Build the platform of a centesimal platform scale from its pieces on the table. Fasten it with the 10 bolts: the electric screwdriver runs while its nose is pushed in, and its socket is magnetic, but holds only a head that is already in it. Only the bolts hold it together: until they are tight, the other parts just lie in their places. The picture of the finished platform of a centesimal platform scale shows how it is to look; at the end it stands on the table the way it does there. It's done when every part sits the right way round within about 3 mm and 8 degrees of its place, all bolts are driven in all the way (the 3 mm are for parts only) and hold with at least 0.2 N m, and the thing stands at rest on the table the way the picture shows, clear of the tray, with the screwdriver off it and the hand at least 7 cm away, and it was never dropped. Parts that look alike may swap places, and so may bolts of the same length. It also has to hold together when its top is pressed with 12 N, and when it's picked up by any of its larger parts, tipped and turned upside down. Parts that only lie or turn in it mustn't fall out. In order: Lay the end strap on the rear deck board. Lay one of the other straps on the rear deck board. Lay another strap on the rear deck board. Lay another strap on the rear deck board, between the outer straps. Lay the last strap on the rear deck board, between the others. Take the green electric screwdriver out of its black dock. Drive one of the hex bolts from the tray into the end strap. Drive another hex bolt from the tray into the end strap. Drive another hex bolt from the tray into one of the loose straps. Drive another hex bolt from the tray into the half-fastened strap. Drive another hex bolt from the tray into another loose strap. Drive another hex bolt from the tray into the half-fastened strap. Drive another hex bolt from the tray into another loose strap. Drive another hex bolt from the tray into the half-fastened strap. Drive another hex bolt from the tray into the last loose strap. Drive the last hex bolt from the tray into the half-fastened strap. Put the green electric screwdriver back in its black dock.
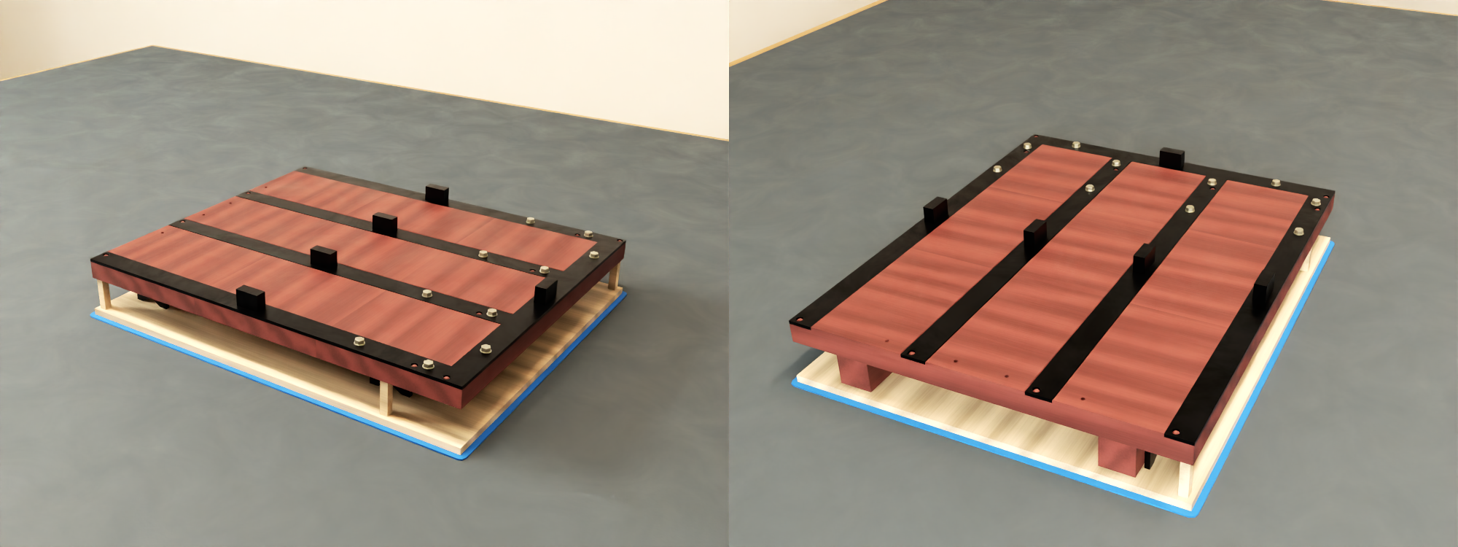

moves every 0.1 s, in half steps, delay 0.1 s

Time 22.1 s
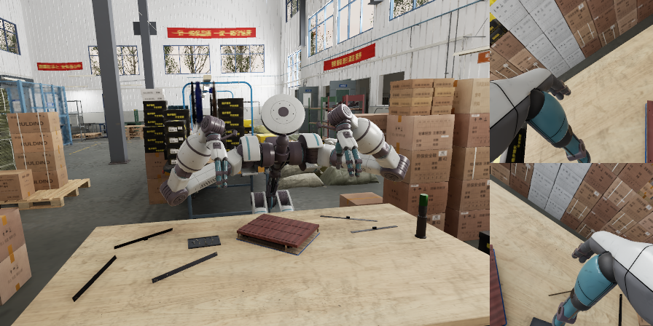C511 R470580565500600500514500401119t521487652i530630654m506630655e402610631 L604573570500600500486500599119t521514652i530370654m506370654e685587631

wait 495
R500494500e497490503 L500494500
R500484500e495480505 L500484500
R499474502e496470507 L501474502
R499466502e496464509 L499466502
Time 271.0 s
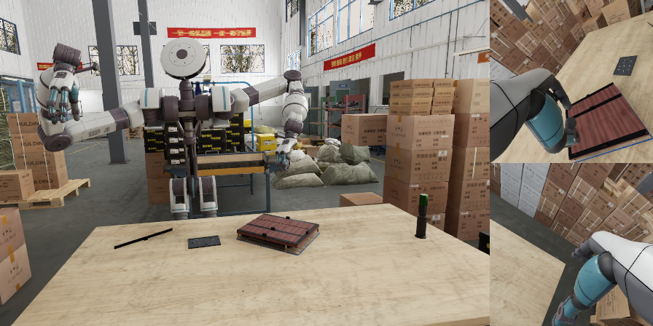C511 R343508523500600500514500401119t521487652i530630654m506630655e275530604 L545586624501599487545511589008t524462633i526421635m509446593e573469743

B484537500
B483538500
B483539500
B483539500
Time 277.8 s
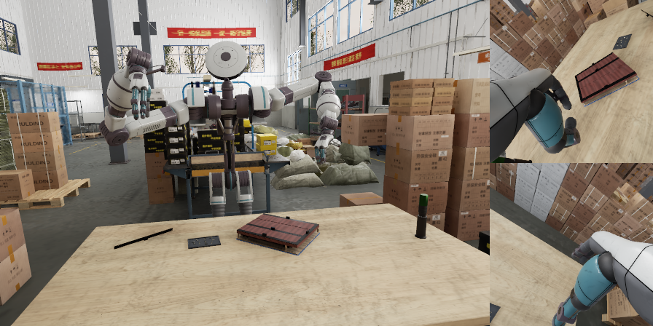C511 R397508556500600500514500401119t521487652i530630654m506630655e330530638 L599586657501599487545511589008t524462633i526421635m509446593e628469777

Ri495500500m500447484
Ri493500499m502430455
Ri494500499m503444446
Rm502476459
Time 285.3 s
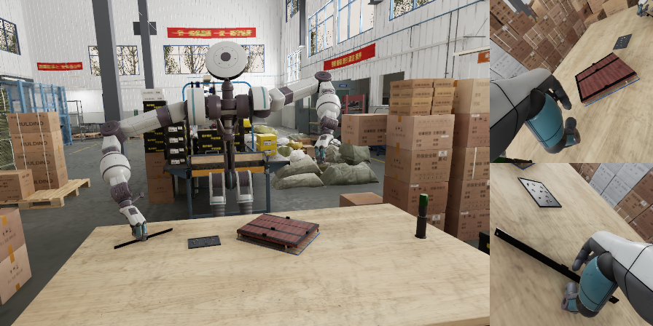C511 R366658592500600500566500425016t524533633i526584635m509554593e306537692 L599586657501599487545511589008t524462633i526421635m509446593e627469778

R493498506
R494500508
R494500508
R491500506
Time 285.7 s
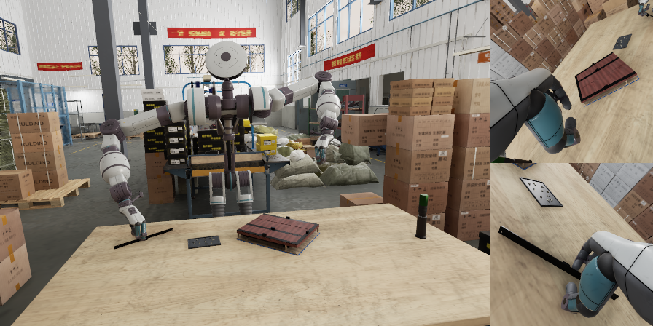C511 R364658594500600500566500425016t524533633i526584635m509554593e305535692 L599586657501599487545511589008t524462633i526421635m509446593e628470778

R491500506
R494500508
R494500508
R495494505
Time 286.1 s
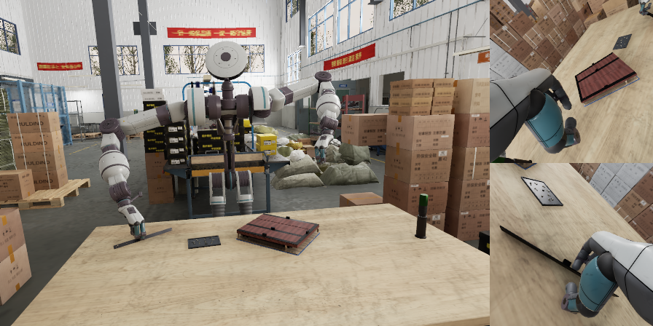C511 R363658595500600500566500425016t524533633i526584635m509554593e305533693 L599586657501599487545511589008t524462633i526421635m509446593e628470778

R497486505
R499472502
R498460501
R500460500
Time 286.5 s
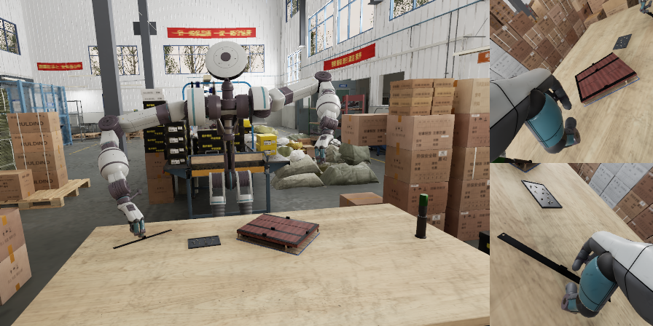C511 R362654596500600499566499425016t524533633i526584635m509554593e304529692 L599586657501599487545511589008t524462633i526421635m509446593e628470778

R500468500
R500482500
R500492500
hold
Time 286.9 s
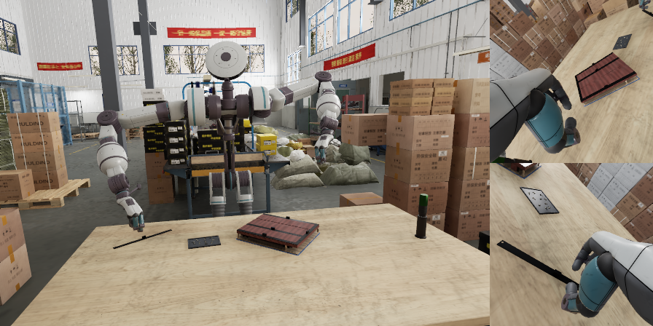C511 R362648596500600500566500425016t524533633i526584635m509554593e302522692 L599586657501599487545511589008t524462633i526421635m509446593e628470778

hold
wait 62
R500498500
R499484498
R499468498
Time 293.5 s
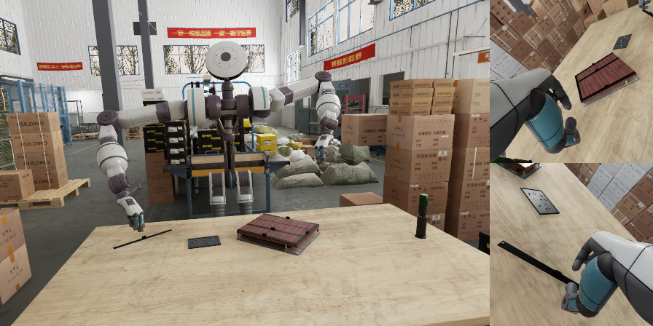C511 R362648596500600500566500425016t524533633i526584635m509554593e302522692 L599586657501599487545511589008t524462633i526421635m509446593e628470778

R504446499498502499500
R510438499497504497500t500501500i500498500
R519462501495508495500t500505500i500495500
R529496501492512492500t500501500i500499500
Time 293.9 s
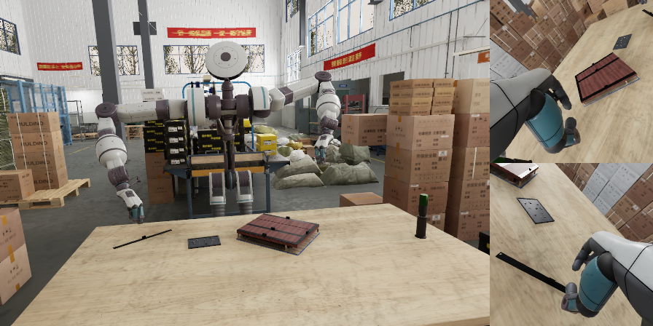C511 R363636596501600498565497424015t524533633i526583635m509554593e302511691 L599586657501599487545511589008t524462633i526421635m509446593e628469778

R530526503491512490500t501506498i501495498m500500498
R519546501494508491500t501512495i502489495m500499496
R509556502t502519492i503482491
R502546499i503486494m500500496
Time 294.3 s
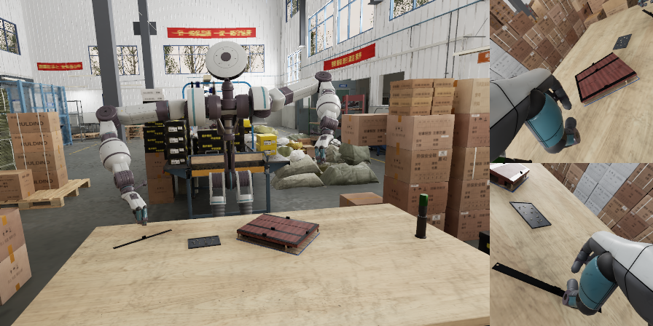C511 R369643596507599493559490420001t525543630i527574632m509554590e302515691 L599586657501599487545511589008t524462633i526421635m509446593e628470778

R499526498498500501500t499492505i498508505m500500503
R500510500t499488505m500500503
Rt499488505m500500504
hold
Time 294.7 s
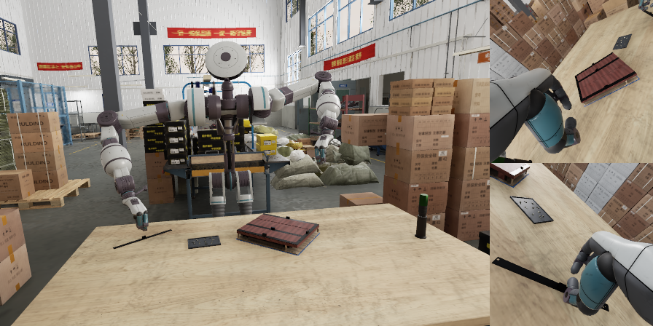C511 R369648596507599492559489420004t524541632i526577635m509554592e302522692 L599586657501599487545511589008t524462633i526421635m509446593e627470778

R500502500i500501500
hold
hold
hold
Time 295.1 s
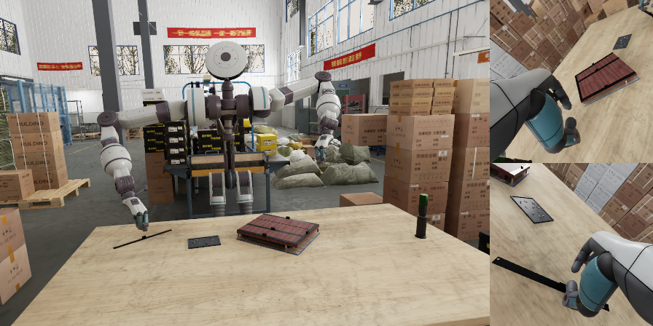C511 R369648596507599492559489420009t524537633i526579635m509554593e302523692 L599586657501599487545511589008t524462633i526421635m509446593e628470778

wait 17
R500508500
R498520499
R498528499
R498530499
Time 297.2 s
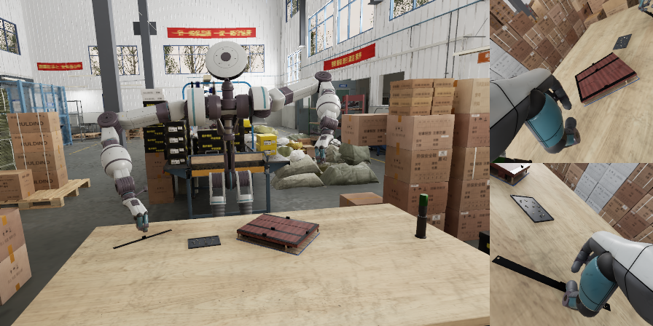C511 R369650596507599492559489420009t524537633i526579635m509554593e303525693 L599586657501599487545511589008t524462633i526421635m509446593e628470778

R498528501
R498524501
R500520500
R500518500
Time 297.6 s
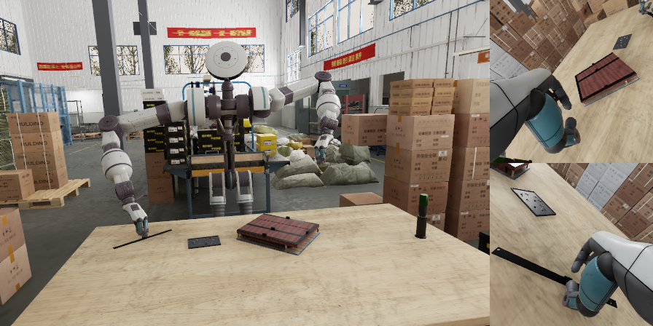C511 R368656596507599492559489420009t524537633i526579635m509554593e304530693 L599586657501599487545511589008t524462633i526421635m509446593e628470778

R500512500
R499506498
hold
Rt500502500
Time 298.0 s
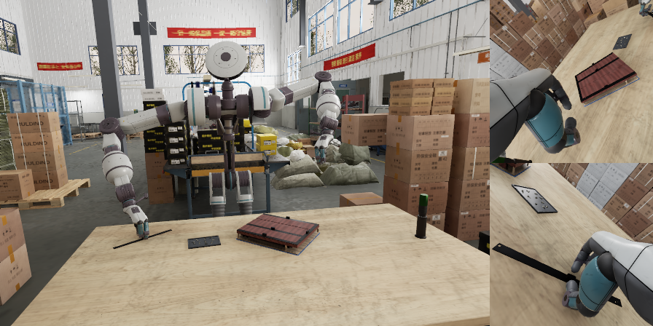C511 R369659596507599492559489420009t524537633i526579635m509554593e304533693 L599586657501599487545511589008t524462633i526421635m509446593e628470778

Rt500505500i500496500
Rt500506500i500495500
hold
Ri501495500
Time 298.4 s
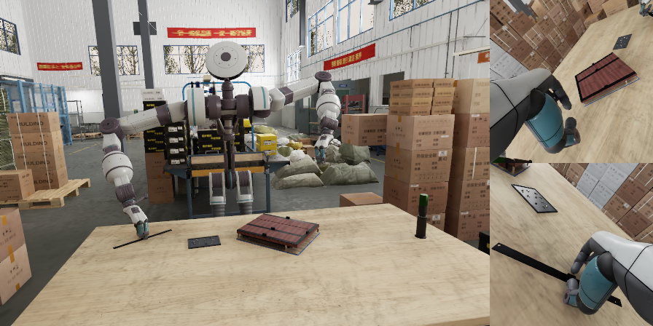C511 R369659596507599492559489420002t524542633i527575635m509554593e304533693 L599586657501599487545511589008t524462633i526421635m509446593e628470778

Rt500497500i501495500
Ri501495500
R500500500i500495500
Ri500495500
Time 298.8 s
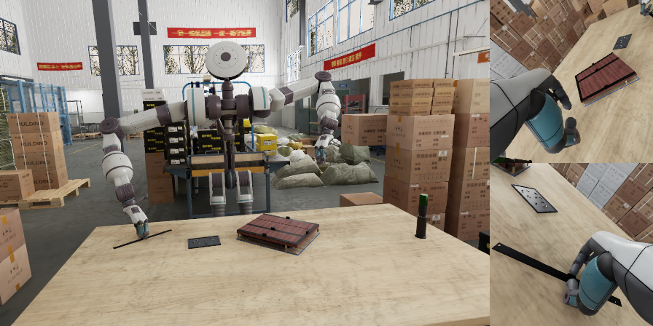C511 R369659596507599492559489420001t524540633i528569635m509554593e304533693 L599586657501599487545511589008t524462633i526421635m509446593e628470778

Rt500504499i500499499
Rt501507498i501497498m500500497
Rt501510496i501495496m500499496
Ri501493496
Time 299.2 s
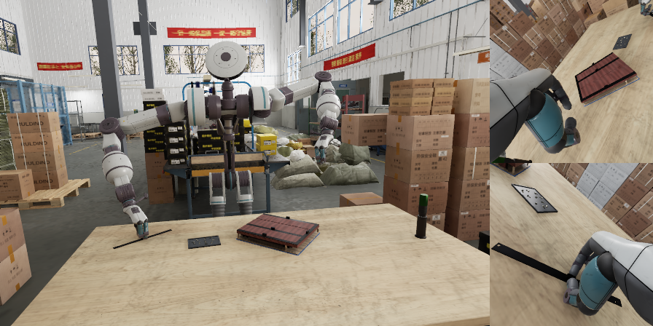C511 R369659596507599492559489420000t524543633i528567635m509554591e304533693 L599586657501599487545511589008t524462633i526421635m509446593e628470777

Rt501509497i502492496m500500496
Rt501508497m500500496
Rm500500496
Rm500500496
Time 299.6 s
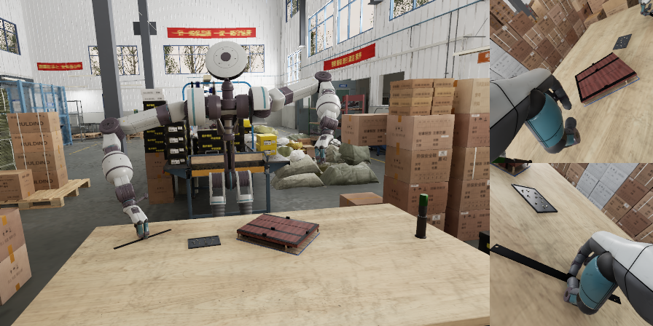C511 R369659596507599492559489420000t524544633i529567635m509554586e304533693 L599586657501599487545511589008t524462633i526421635m509446593e628470778

Rt501508497m500500496
Rm500500496
Rm500501497
Rm500501498
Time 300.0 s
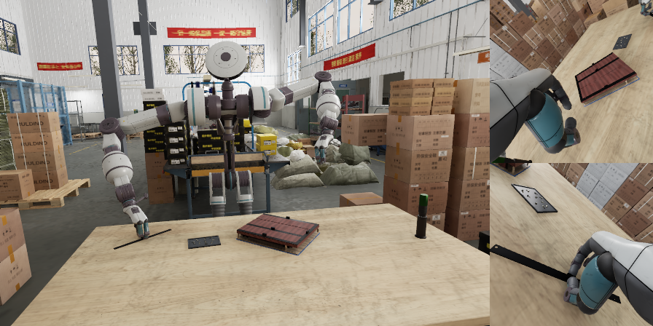C511 R369659596507599492559489420000t525544633i529567635m509554581e304533693 L599586657501599487545511589008t524462633i526421635m509446593e628470778

Rm500501498
Rm500502498
R500496500
R500482500
R503468497499500498500
R519460485495502495500
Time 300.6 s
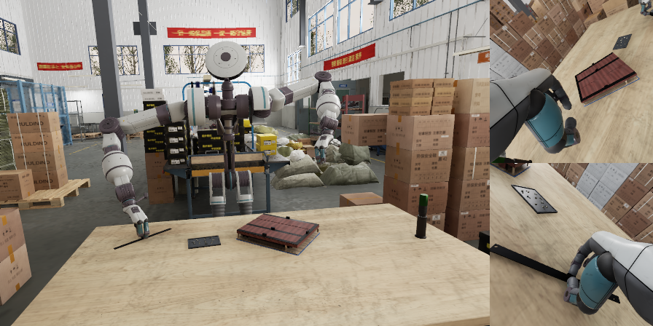C511 R369657596507599492559489420000t524544633i529567635m509556578e304531693 L599586657501599487545511589008t524462633i526421635m509446593e628470777

R542462470489502490500
R565474456482500488500
R582486443479500485500
R594496447478498481500
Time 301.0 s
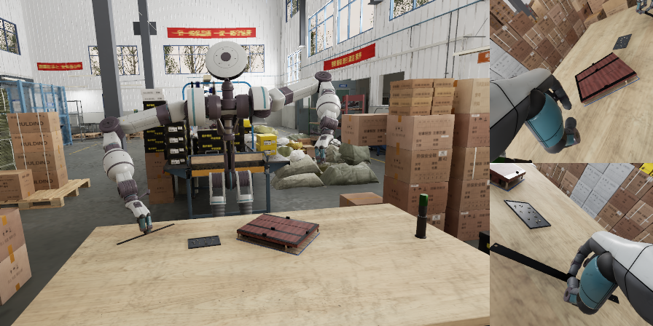C511 R377650589513598484557480421000t524544633i529567635m509556578e304534694 L599586657501599487545511589008t524462633i526421635m509446593e628470778

R596494450478494481500
R594492457481492482500
R594490463483492484500
R597490468483490484500
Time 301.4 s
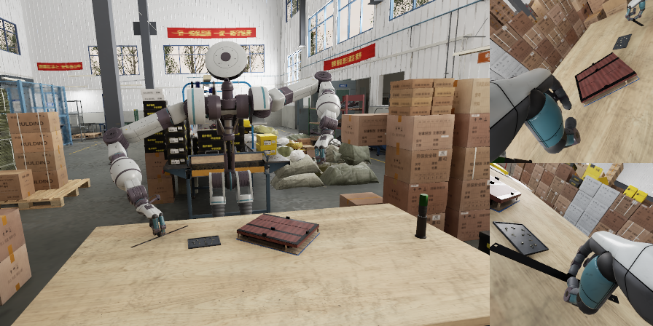C511 R397648578526592472556462427000t524544633i529567635m509556578e310548689 L599586657501599487545511589008t524462633i526421635m509446593e628469777

R603490473485488481500
R605486475485486481500
R607488480487484483500t502508496
R605486483488482485500
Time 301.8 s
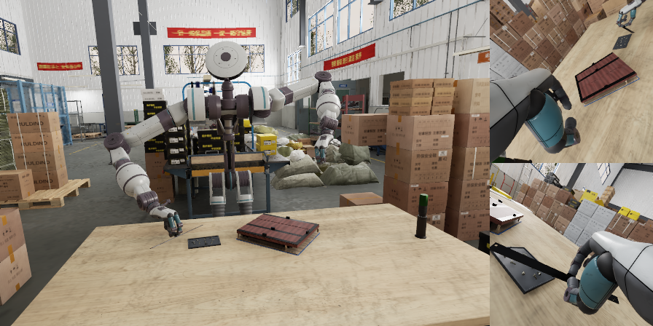C511 R419645572540584464556447437000t524544633i529567635m509556578e316554677 L599586657501599487545511589008t524462633i526421635m509446593e628469777

R606482487488482485500
R605478491490480484500
R606476495490478486500
R607472499490478486500
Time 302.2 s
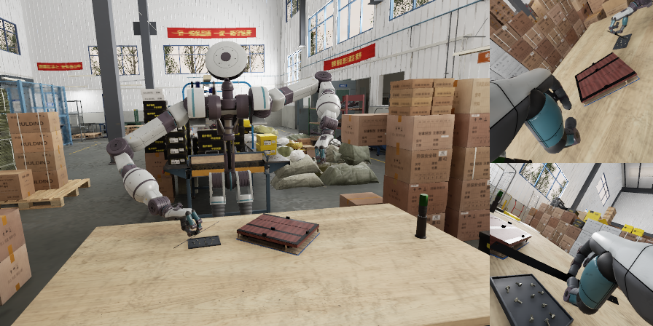C511 R442642569554576464557435449000t525544633i529567635m509556578e325560665 L599586657501599487545511589008t524462633i526421635m509446593e628469777

R609476505491476488500
R608476511493474487500
R609472513493472489500
R606476518492472492500
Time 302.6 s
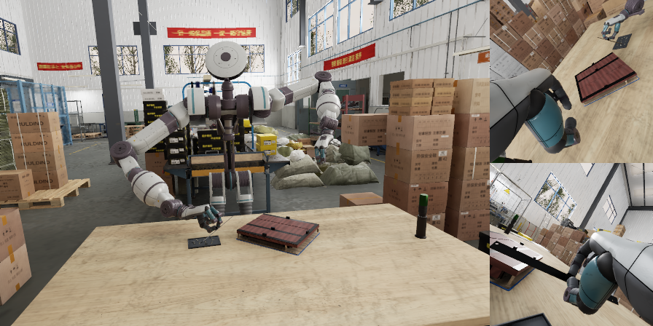C511 R463637569565569468558428462000t525544633i529567635m509556578e335563651 L599586657501599487545511589008t524462633i526421635m509446593e628469777

R605476520492470492500e562492430
R603478529494468493500
R603474531493466496500
R602480542494464500500
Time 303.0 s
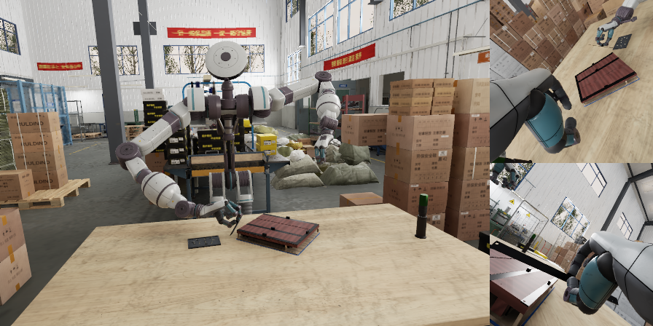C511 R489630575576562481559422482000t525544633i529567635m509556578e348563637 L599585657501599487545511589008t524462633i526421635m509446593e628469778

R602478544494462502500
R599480546493460504500e586458418
R598484551492456508500
R597490555491452513500
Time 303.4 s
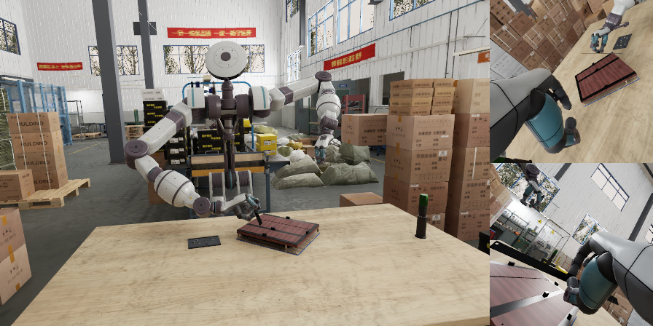C511 R511626585579562499562421502000t525544633i529567635m509556578e364558622 L599586657501599487545511589008t524462633i526421635m509446593e628469777

R596494558490450517500
R586504558488448526500
R574510555484446533500
R559516544481450538500i500492496
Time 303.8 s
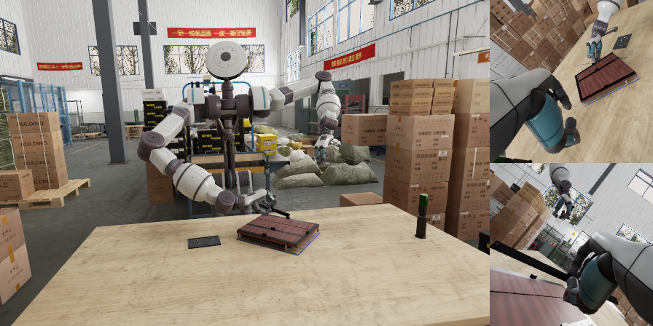C511 R530626598567571520564430531000t525544633i529567635m509556578e389545605 L599586657501599487545511589008t524462633i526421635m509446593e628469777

R546522533478454543500
R531528517476460543500e642416475
R521532503476466541500e622442491
R509538496480476534500e589474501
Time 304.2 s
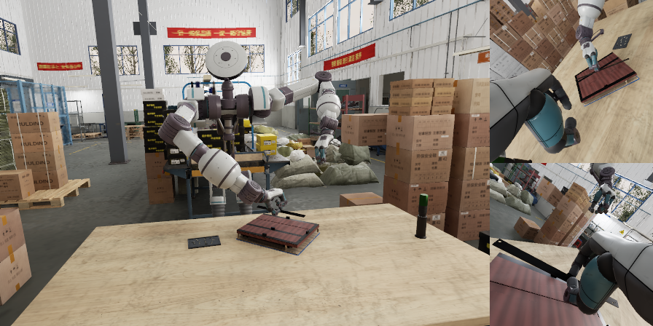C511 R538631606541588526565452559000t525544633i528567635m509556578e420526596 L599586657501599487545511589008t524462633i526421635m509446593e628469777

R506536492486486524500e557498506
R500532494491494513500
R500526500e507522504
R499512498
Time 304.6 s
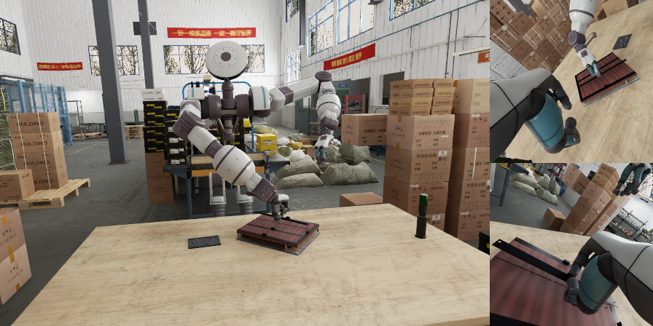C511 R539641605517597519563475574000t525544633i528567635m509556578e434525597 L599586657501599487545511589008t524462633i526421635m509446593e628469777

hold
hold
hold
hold
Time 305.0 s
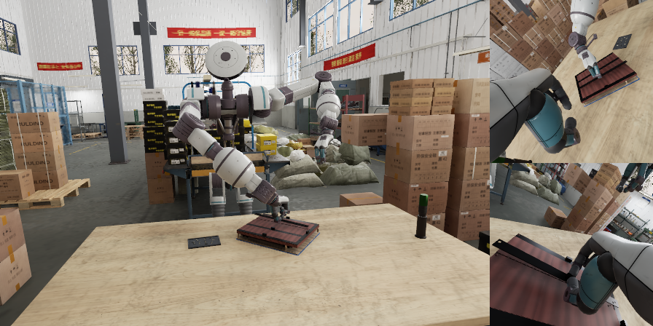C511 R539642604517597518563476574000t525544633i528567635m509556578e433526597 L599586657501599487545511589008t524462633i526421635m509446593e628469777

hold
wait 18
Rt502508497
hold
Ri501492495
